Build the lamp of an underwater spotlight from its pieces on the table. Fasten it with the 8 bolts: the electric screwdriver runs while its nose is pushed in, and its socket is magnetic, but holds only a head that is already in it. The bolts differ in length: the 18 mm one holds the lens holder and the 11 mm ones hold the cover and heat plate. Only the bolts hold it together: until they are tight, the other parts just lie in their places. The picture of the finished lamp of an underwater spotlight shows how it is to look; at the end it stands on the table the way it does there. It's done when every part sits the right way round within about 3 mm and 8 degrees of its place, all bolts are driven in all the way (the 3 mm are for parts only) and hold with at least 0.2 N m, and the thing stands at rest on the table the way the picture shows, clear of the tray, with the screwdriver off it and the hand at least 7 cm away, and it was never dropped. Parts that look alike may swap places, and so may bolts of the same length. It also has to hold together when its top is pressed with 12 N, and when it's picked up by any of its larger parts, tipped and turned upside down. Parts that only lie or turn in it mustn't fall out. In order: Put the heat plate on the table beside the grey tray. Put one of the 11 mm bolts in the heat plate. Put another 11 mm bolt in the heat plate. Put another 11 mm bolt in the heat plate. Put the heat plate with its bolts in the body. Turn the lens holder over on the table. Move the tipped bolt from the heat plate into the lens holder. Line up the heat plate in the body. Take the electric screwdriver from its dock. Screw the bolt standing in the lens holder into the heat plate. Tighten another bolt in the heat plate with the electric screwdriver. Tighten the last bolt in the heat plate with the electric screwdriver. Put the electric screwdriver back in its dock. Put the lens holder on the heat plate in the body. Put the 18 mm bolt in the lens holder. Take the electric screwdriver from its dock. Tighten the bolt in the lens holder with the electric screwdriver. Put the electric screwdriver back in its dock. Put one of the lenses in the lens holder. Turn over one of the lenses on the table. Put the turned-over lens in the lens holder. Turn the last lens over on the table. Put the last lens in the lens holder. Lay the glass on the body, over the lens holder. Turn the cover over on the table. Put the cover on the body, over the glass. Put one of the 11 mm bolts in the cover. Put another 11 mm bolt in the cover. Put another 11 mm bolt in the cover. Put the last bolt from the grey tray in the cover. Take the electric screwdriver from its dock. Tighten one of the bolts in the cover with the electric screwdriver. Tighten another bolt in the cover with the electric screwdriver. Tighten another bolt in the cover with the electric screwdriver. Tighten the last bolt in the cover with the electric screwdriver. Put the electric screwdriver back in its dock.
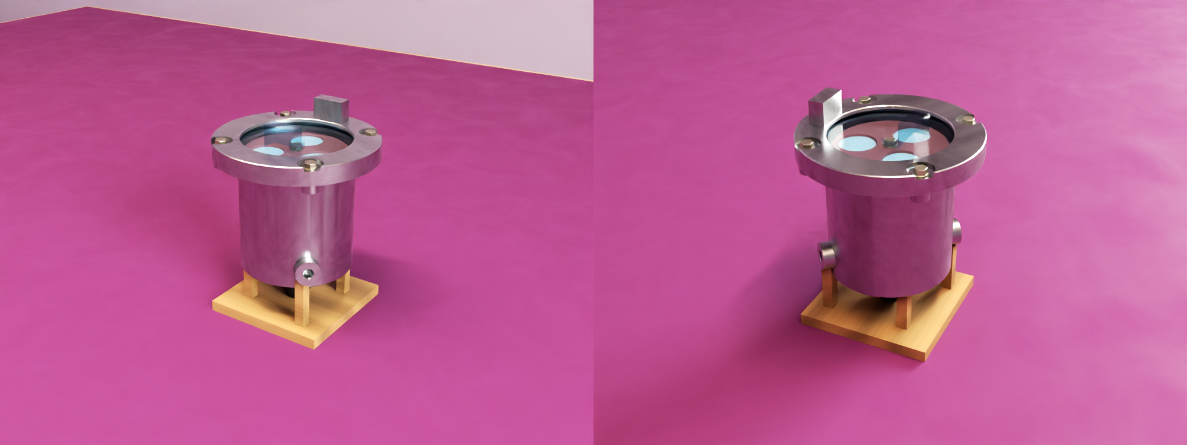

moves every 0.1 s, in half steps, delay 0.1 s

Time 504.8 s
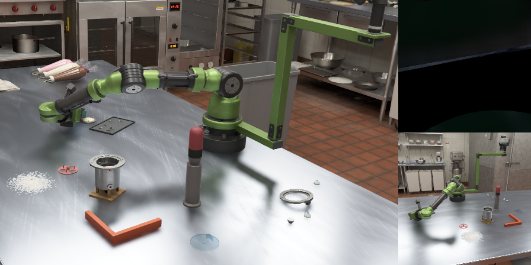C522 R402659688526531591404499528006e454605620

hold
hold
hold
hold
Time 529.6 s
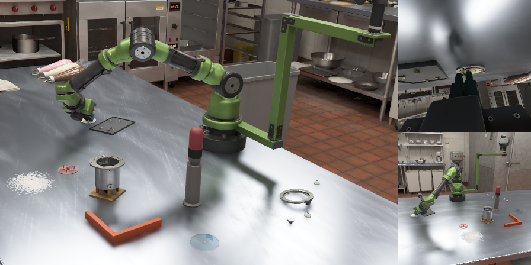C522 R410660682518563576403500523006e460579621

R499498498511500498500
R501498497515500497500
R503500498517500496500
R501500497516500495500
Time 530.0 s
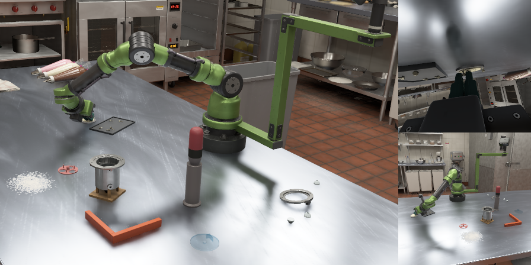C522 R410660682519557580403499523006e460582619

R499498498514500496500
R499500498514500496500
R497500499515500497500
R496500498515500497500
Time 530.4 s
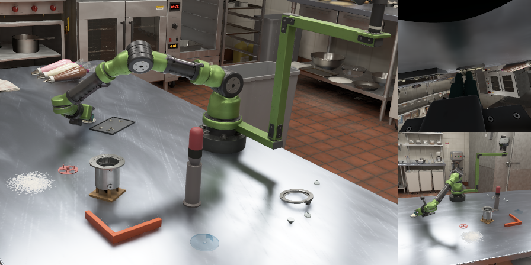C522 R410660681520547586403500523006e459588616

R498500497514500496500
R501500497514500496500
R501500497512500497500
R499500498512500497500
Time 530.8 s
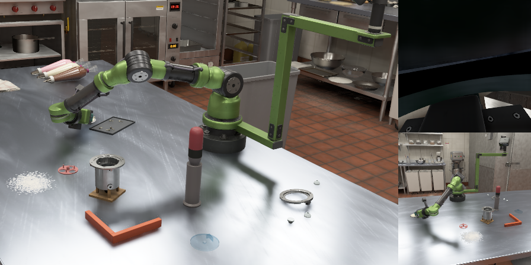C522 R409659681521536591403500523006e459594613

R499498498511500498500
hold
hold
hold
